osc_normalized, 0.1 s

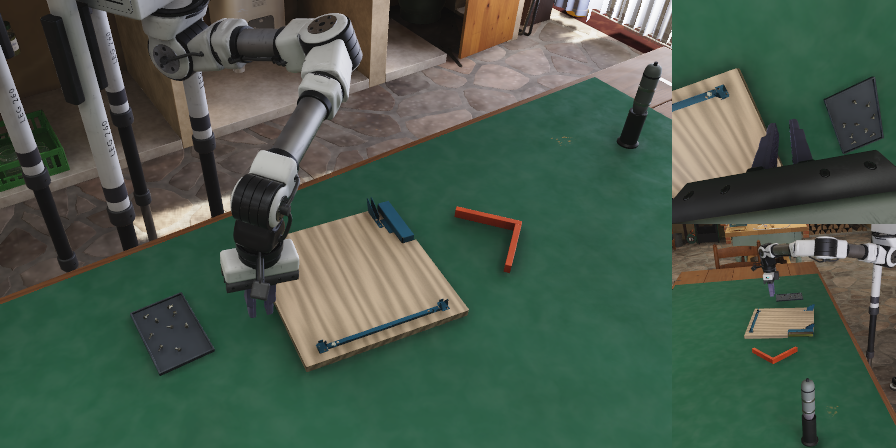R 647 -376 83, -7 -3 -100, -69 -72 6, 17. Base. Camera 1080 -940 896, -34 66 -67, 89 46 0

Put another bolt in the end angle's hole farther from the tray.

[-0.025, -0.009, -0.001, -0.026, 0.011, -0.166, 0.70, 0.000, 0.000, 0.000]
